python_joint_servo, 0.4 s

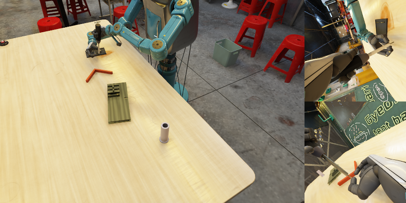R joints 37 7 -2 59 87 -74 -6, 551 -73 64, -34 92 -20, 94 34 -5, 3, tips 18 33 106, 18 60 108, 6 43 74. L joints 71 30 -73 108 23 -31 -26, 588 -31 224, 90 -20 -37, 18 98 -11, 0, tips 67 -96 78, 21 -32 74, 4 -29 65. Torso joints 254. Base. Camera 839 1181 833, -36 -61 -71, -87 50 1
right.servo_j([0.644, 0.126, -0.034, 1.035, 1.526, -1.293, -0.098])
right.gripper.move(0.003)
right.move_thumb(0.018, 0.033, 0.106)
right.move_index(0.018, 0.060, 0.108)
right.move_middle(0.006, 0.043, 0.074)
left.servo_j([1.244, 0.524, -1.273, 1.881, 0.401, -0.540, -0.460])
left.gripper.move(0.000)
left.move_thumb(0.067, -0.096, 0.078)
left.move_index(0.021, -0.032, 0.074)
left.move_middle(0.004, -0.029, 0.065)
torso.move(0.254)
base.move(0.000, 0.000, 0.000)

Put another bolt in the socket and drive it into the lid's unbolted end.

right.servo_j([0.660, 0.141, -0.026, 1.014, 1.535, -1.309, -0.104])
right.move_thumb(0.018, 0.033, 0.107)
right.move_middle(0.006, 0.044, 0.073)
left.servo_j([1.278, 0.537, -1.273, 1.900, 0.442, -0.559, -0.460])
left.move_thumb(0.065, -0.096, 0.080)
left.move_index(0.022, -0.033, 0.066)
left.move_middle(0.005, -0.035, 0.057)
